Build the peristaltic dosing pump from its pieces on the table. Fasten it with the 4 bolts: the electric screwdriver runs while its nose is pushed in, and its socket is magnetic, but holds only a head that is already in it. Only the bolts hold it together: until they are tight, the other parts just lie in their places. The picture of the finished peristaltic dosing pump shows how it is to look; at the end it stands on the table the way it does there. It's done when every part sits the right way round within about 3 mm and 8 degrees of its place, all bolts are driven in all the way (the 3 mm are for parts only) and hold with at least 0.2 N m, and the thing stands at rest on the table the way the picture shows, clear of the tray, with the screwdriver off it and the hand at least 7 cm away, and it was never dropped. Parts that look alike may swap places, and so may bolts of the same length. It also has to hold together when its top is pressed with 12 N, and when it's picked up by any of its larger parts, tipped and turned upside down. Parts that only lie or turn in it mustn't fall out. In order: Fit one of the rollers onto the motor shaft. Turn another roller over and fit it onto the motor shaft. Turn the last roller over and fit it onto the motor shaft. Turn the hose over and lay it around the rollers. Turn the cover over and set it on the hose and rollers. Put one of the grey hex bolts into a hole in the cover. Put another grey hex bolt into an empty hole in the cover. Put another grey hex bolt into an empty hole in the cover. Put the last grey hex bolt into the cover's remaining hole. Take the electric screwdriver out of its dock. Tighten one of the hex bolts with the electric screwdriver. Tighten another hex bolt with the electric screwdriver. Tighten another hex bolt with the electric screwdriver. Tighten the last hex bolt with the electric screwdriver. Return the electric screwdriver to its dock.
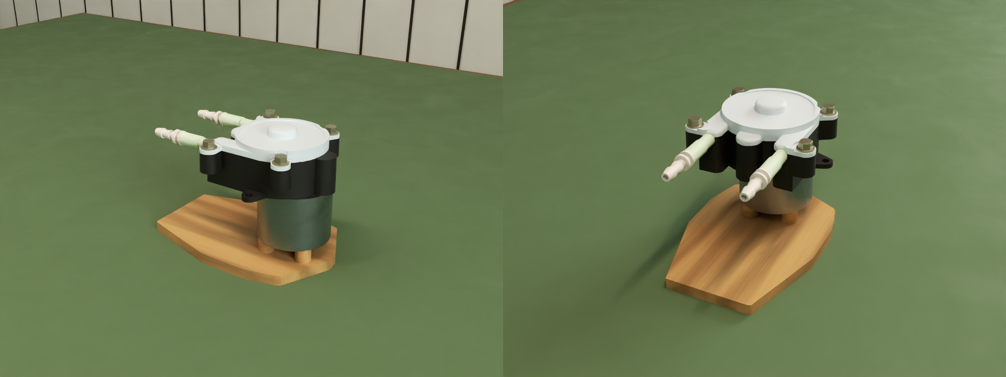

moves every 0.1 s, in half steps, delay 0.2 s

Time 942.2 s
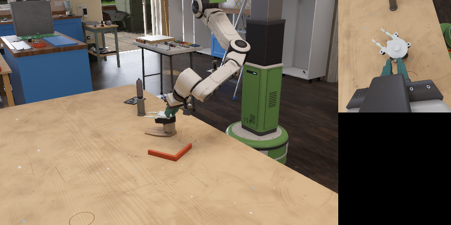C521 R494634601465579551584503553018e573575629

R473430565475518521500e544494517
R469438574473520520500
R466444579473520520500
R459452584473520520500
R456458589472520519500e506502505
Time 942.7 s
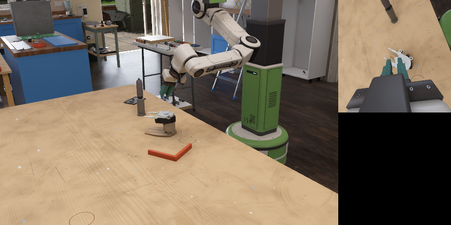C521 R488615615459582539589526538018e584572632

R451468585471520516500
R447476580471522516500
R433484565471522516500
R421490549469522515500
R409496541469520512500
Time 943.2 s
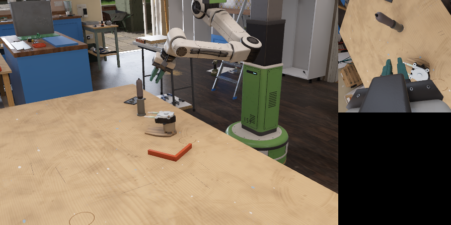C521 R477606635452584527588546514018e584574633

R405500543470518511500e411488463
R407504547473518510500
R413508553474516509500
R420512560475514507500
R424514568475514507500
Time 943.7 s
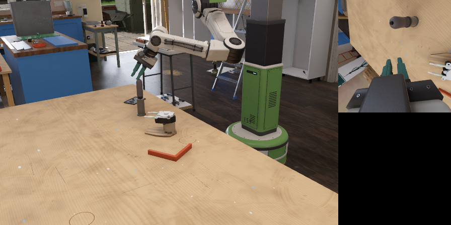C521 R452605650446583512581556481018e563572624

R431520571478514506500
R440522577478512506500
R447524580478512504500
R451524585478512504500
R459528588478512504500
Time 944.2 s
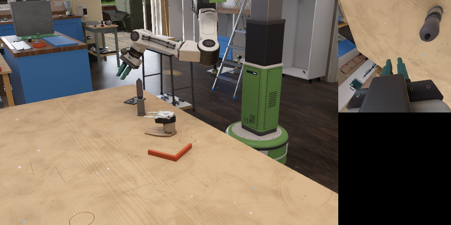C521 R432609668442581502574553459018e536573623

R468530593478512504500
R478534592476512502500
R485540593474514501500
R496544591474514501500
R510550586473514500500
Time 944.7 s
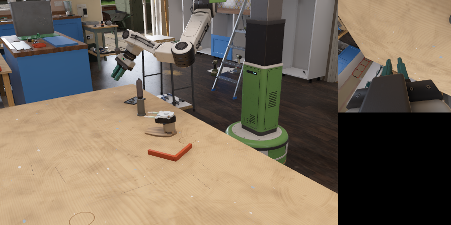C521 R423616689440580493567546442018e510576631

R522556575470514501500
R534562566470516501500
R541570552471516499500
R548576539470514498500
R550578526468514497500
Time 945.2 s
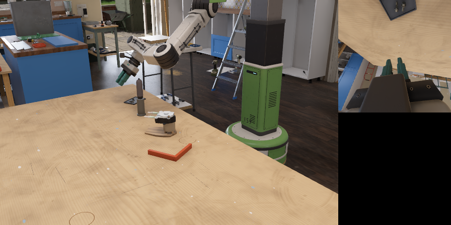C521 R425631713437575480557527422018e492580646

R547576517471514496500
R537562507478510496500
R528542503485506497500
R514520501491504499500
hold
